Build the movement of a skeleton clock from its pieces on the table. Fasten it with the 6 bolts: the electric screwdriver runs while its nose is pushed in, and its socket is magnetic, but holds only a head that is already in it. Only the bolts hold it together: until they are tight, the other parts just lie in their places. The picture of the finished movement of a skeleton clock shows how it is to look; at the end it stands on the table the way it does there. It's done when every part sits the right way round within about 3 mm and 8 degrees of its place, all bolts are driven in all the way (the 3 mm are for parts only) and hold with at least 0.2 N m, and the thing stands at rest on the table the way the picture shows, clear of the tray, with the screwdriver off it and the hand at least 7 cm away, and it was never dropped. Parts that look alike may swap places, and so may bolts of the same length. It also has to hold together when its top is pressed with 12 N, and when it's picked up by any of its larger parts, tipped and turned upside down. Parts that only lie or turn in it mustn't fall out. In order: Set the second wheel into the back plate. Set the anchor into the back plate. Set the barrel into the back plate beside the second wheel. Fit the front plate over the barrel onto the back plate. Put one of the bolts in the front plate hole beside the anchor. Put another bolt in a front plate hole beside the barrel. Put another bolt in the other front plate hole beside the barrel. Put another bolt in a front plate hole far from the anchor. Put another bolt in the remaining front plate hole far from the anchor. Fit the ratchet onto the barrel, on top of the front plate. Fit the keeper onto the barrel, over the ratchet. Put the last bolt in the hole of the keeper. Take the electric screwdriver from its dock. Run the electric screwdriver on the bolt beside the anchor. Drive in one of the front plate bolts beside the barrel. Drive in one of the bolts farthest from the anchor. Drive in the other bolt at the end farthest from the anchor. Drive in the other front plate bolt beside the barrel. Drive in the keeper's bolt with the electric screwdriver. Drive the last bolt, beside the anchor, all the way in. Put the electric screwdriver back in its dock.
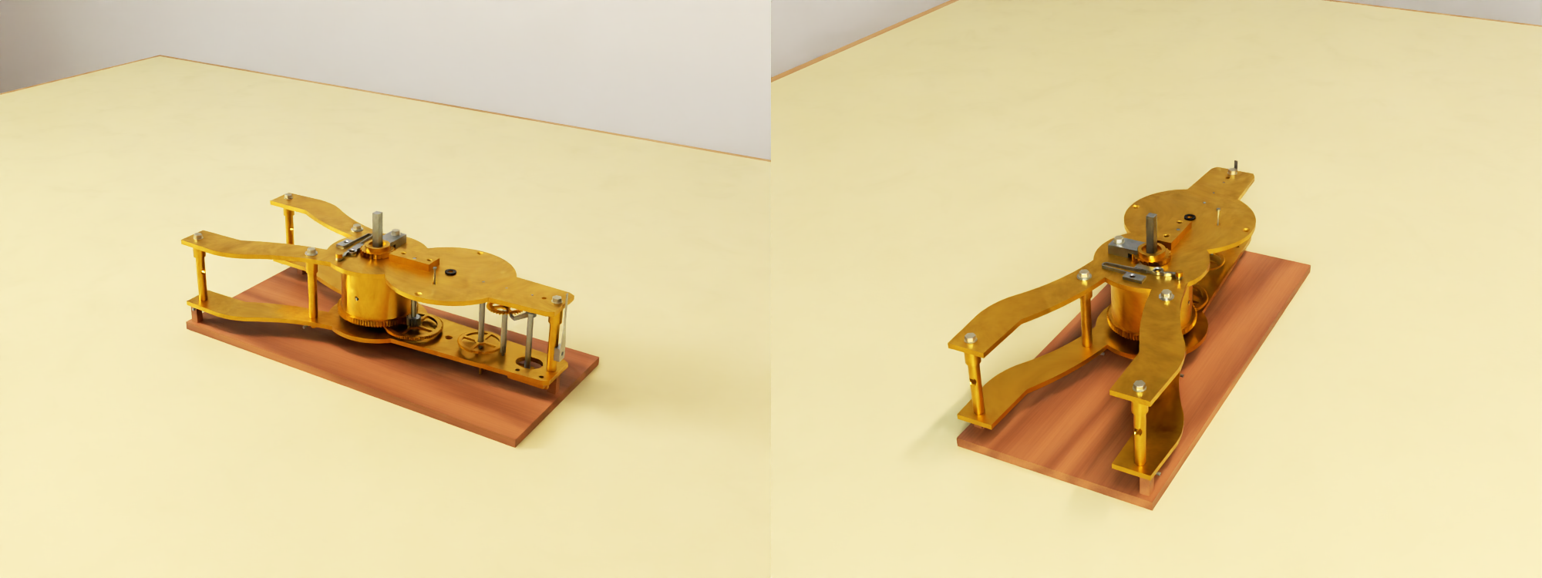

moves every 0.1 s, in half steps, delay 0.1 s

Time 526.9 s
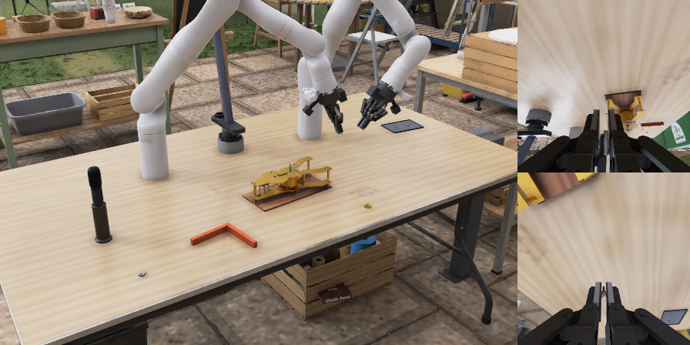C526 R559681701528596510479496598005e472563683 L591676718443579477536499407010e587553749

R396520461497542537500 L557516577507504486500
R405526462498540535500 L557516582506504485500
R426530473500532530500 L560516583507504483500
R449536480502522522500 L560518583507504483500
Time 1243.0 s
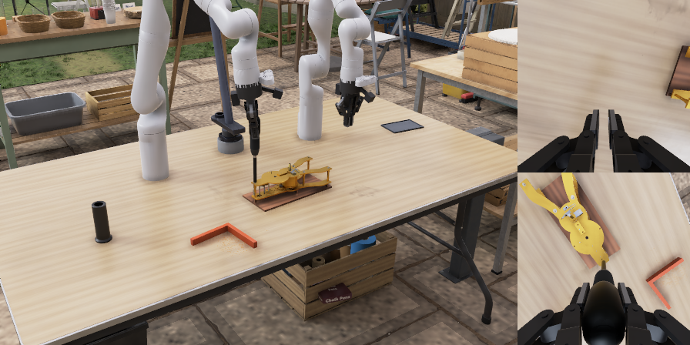C526 R498658647511599495504495400034e431543691 L575675719497600500427498432011e556541770

hold
R499512502
hold
hold
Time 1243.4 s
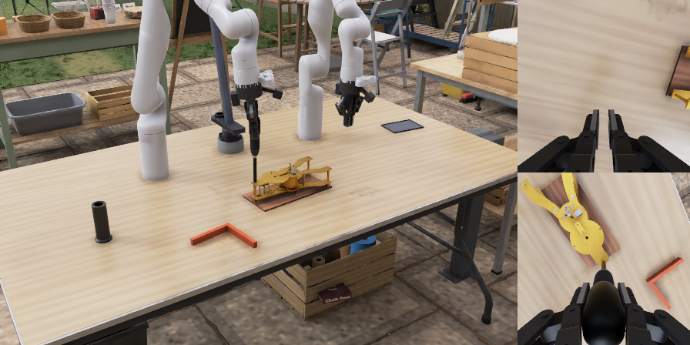C526 R498658647511599495504495400034e431543691 L575675719497600500427498432011e556541770

hold
Re495500488
R499512502
hold
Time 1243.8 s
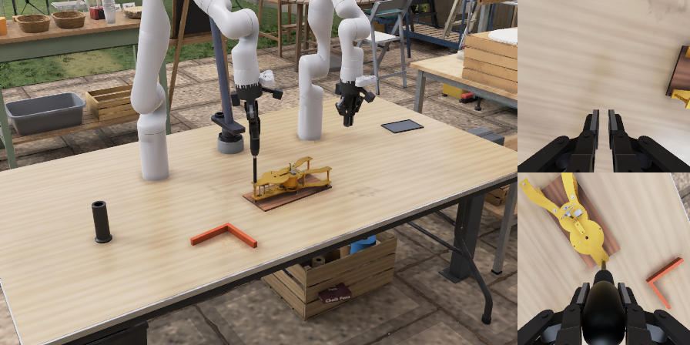C526 R498658647511599495504495400034e430543690 L575675719497600500427498432011e556541770

R499512502
hold
R499512502
hold
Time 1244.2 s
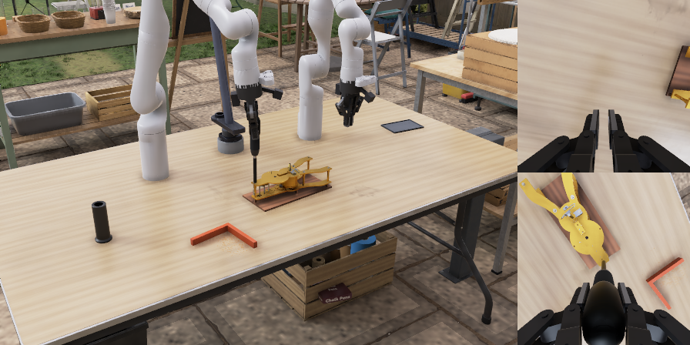C526 R498659647511599495504495400034e430543690 L575675719497600500427498432011e556541770

R499514502
hold
hold
hold
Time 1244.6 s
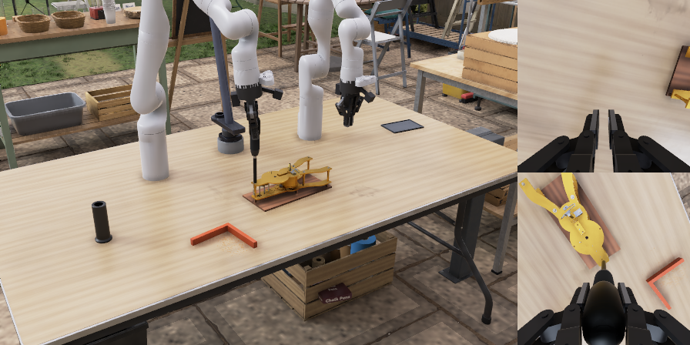C526 R498659647511599495504495400034e430543690 L575675719497600500427498432011e556541770

R499512502
hold
R499514502
hold
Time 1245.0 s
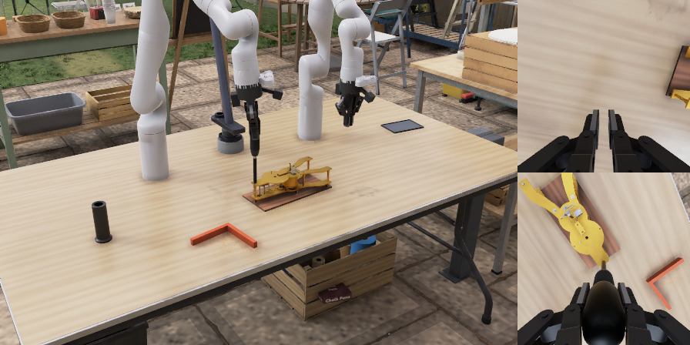C526 R498659647511599495504495400034e430543690 L575675719497600500427498432011e556541770

hold
hold
hold
hold
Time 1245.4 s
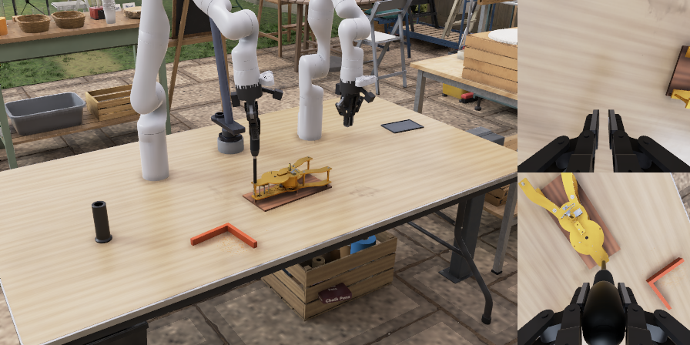C526 R498659647511599495504495400034e430543690 L575675719497600500427498432011e556541770

hold
hold
R499514502
hold
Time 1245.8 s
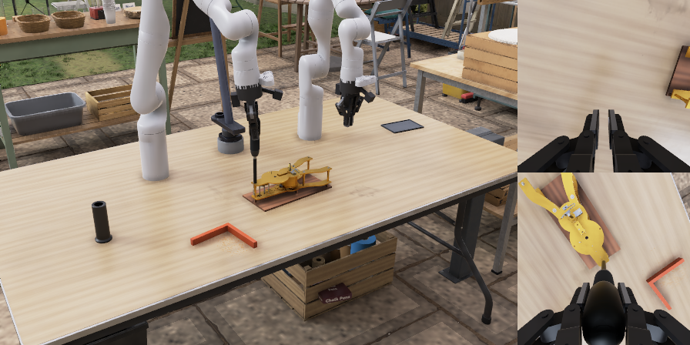C526 R498659647511599495504495400034e430543690 L575675719497600500427498432011e556541770

hold
hold
hold
hold
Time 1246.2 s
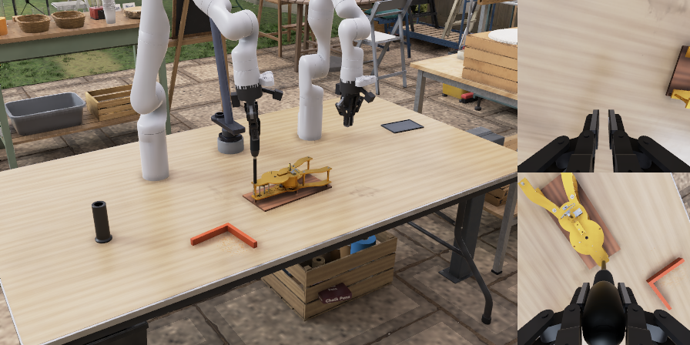C526 R498659647511599495504495400034e430543690 L575675719497600500427498432011e556541770

hold
hold
hold
hold
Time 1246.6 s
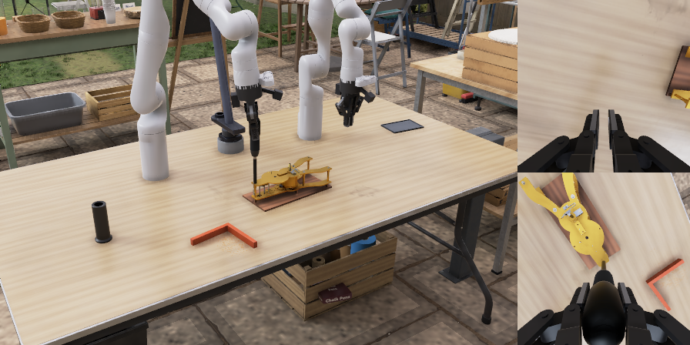C526 R498659647511599495504495400034e430543690 L575675719497600500427498432011e556541770

R499512502
hold
hold
R499514502
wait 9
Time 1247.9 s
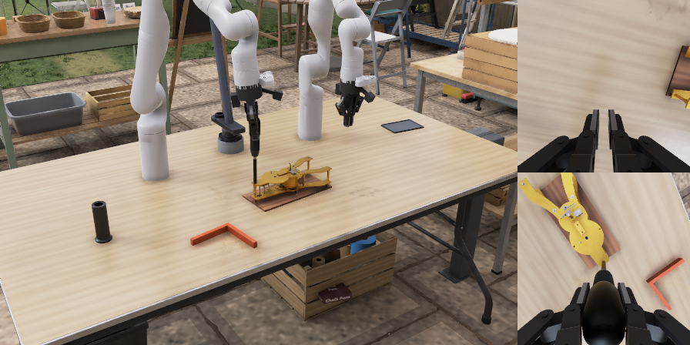C526 R498659647511599495504495400034e430543690 L575675719497600500427498432011e556541770

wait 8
R499512502
hold
hold
hold
hold
R499514502
hold
R499512502
hold
hold
hold
hold
hold
hold
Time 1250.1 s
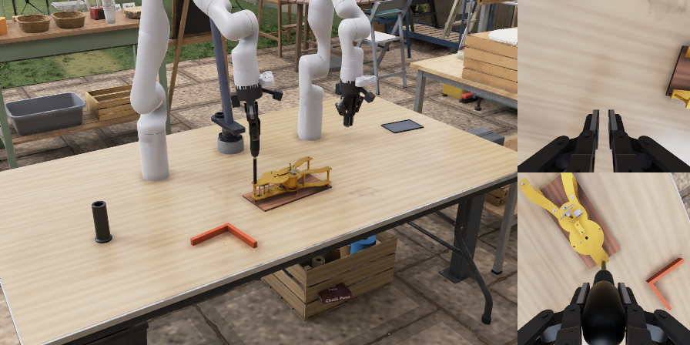C526 R498659647511599495504495400034e430543690 L575675719497600500427498432011e556541770

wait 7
R499510502
hold
R499512502
hold
hold
hold
hold
R499510502
hold
hold
hold
hold
hold
hold
Re497500489
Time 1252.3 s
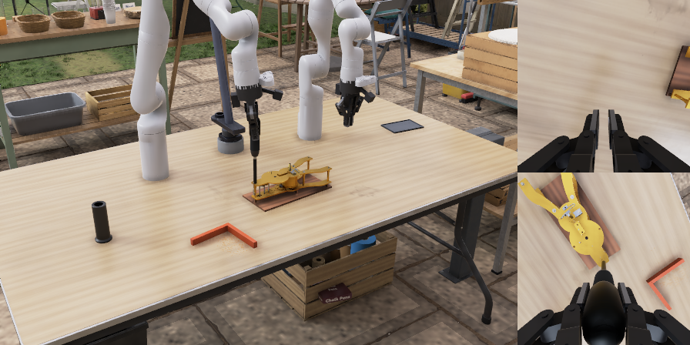C526 R498659647511599495504495400034e430543690 L575675719497600500427498432011e556541770

hold
hold
hold
R499512502
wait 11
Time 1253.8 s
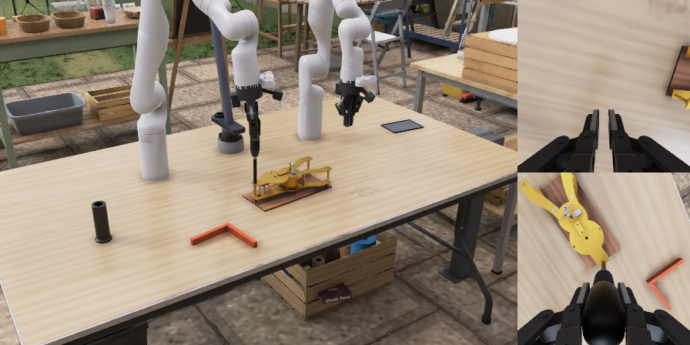C526 R498659647511599495504495400034e429543688 L575675719497600500427498432011e556541770

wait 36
R499510502
R499506502
R497502501
R497496501
R498486499
R498474499
